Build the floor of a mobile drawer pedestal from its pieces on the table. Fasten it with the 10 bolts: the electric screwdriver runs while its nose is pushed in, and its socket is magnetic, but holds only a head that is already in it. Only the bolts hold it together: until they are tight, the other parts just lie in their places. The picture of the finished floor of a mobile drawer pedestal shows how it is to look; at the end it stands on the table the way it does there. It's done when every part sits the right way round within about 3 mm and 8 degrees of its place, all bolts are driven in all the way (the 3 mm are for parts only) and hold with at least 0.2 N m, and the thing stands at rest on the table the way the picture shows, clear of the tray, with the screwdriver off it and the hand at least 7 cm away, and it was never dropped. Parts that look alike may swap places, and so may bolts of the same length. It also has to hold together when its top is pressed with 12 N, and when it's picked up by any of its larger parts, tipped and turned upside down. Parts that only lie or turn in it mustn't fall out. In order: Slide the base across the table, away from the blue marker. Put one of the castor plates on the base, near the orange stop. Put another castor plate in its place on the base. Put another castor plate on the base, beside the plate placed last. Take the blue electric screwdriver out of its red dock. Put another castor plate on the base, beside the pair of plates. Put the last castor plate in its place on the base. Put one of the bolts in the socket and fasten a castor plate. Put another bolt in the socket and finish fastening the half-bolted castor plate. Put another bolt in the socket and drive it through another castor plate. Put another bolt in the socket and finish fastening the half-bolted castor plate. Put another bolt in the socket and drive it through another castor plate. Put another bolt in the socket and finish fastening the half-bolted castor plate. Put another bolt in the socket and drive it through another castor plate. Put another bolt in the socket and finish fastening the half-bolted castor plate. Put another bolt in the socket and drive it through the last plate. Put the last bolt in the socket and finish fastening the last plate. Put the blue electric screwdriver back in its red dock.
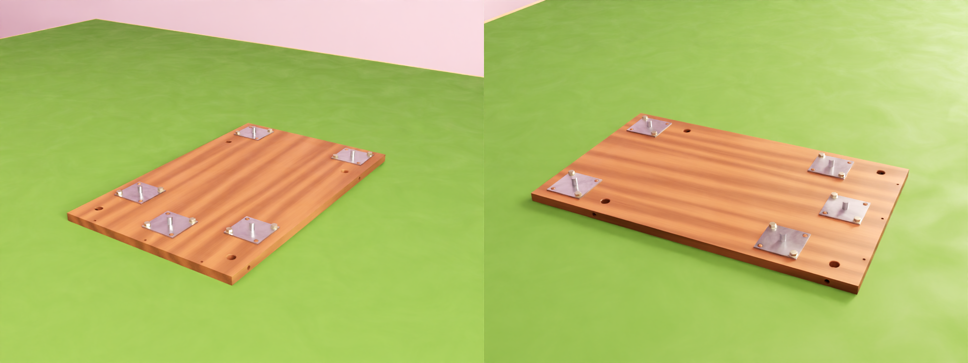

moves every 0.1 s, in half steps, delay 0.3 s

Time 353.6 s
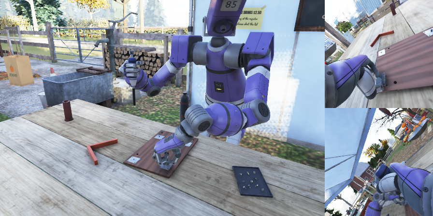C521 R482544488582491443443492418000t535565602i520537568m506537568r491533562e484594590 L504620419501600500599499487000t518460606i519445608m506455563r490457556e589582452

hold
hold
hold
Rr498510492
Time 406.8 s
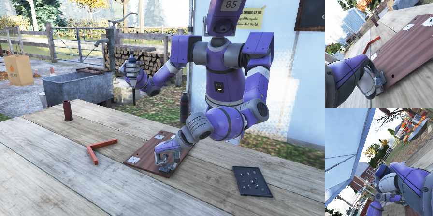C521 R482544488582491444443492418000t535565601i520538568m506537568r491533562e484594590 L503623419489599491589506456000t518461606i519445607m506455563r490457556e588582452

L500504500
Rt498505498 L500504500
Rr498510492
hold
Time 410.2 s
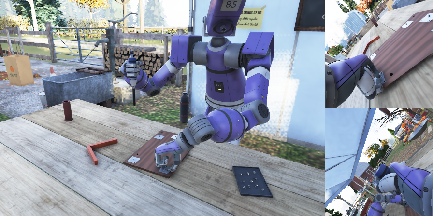C521 R482544488582491444443492418000t534565602i520538568m505537568r490533562e484594590 L503625419487599489589507455000t518461606i519445607m506455563r490457556e589584452

Rt498504498r499511492
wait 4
Ri501507488
Lt501495497
Lt500498499i500502499
Lt500501500i500499500
hold
Rm500507490 Lt500502500i500498500
Rt499504497 Lt500503500i500497500
Rr500510491 Lt500505502i499496500
Lt500506502
hold
Lt500505501i500499500
Lt500504500
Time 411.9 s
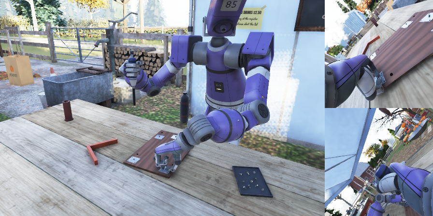C521 R482544488582491443443492418000t534565602i520538568m505537568r491533562e484594590 L503625419487599489589507455001t518464606i518441607m506455563r490457556e589584452

Ri501506490 L500500500t500503500m500500501
Rr499510493 L502496500
Rt499504498 L500488498t500501500r500500501
L500480498t500499500m500501503r500501503
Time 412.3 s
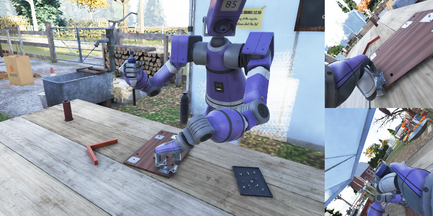C521 R482544488582491444443492418000t534565602i520538567m505537567r491534561e484594590 L503625419487599489589507455004t518467606i518440608m506455563r490457556e589584452

Rr498510493 L498468496t500498500i500499500m500501506r500501505
L498458494m500500506r500501505
Rt499504497 L496456494m500500506r500501506
L496460494m500500505r500501505
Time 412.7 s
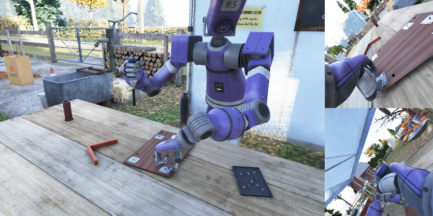C521 R482544488582491443443492418000t535564603i520538567m505538567r491534561e484594590 L503622419487599489589507455006t518469606i518440608m506456565r490458558e590583452

L498470496m500500502r500501504
Rt499505497r499510493 L500480498m500500502
L500490500
Ri501507491 Lm500500502
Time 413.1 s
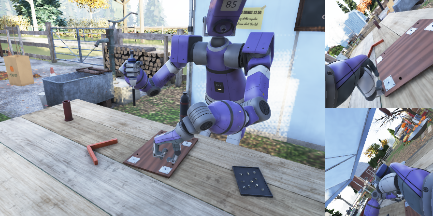C521 R482544488582491444443492418000t535565602i520538567m505538567r490534561e484594590 L503614418487599489589507455005t518467606i518439608m506456572r490459564e589580450

Rm501506491
hold
hold
hold
hold
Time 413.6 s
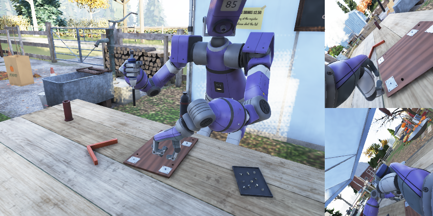C521 R482544488582491443443492418000t535565602i520538567m506538567r490534561e484594590 L503612418487599489589507455005t518467606i518439608m506456574r490460566e588579449

Rt499505496m501506490
hold
hold
Rm500506490
Rr500510493
hold
hold
hold
Rr499510493
Rt498505497
hold
hold
Ri501506490
Rr498510493
Rt499505497
hold
hold
hold
hold
hold
hold
Rr499510493
hold
hold
hold
hold
hold
hold
Rt499505496
hold
hold
Rr500510493
hold
hold
hold
Rm501506491
Rr499510493
hold
hold
Rm500506491
Rr498510493
hold
Rt499505497
hold
hold
hold
Rt498505497
hold
hold
hold
hold
Rr499510493
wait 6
Rt499505496r500510493
hold
hold
hold
hold
hold
Rt499505497r499510492
hold
hold
Rr498510493
hold
hold
hold
E490500
E466500
E432500
Rr499510493 E399500
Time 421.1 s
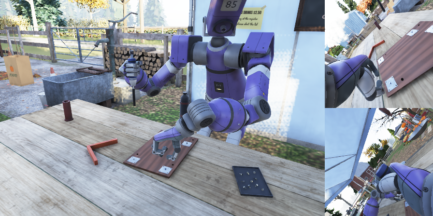C521 R482544488582491443443492418000t535565602i520538567m505537567r490534561e484594590 L503612418487599489589507455005t518467606i518439608m506456574r490460566e588579449

E376500
E370500
E382500
E409500
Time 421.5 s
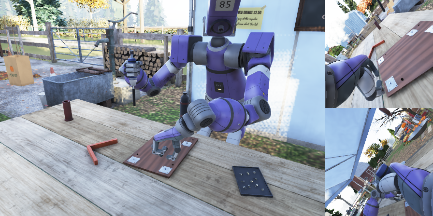C521 R482544488582491443443492418000t535565602i520538567m505537567r490534561e484594590 L503612418487599489589507455005t518467606i518439608m506456574r490460566e588579449

hold
hold
hold
hold
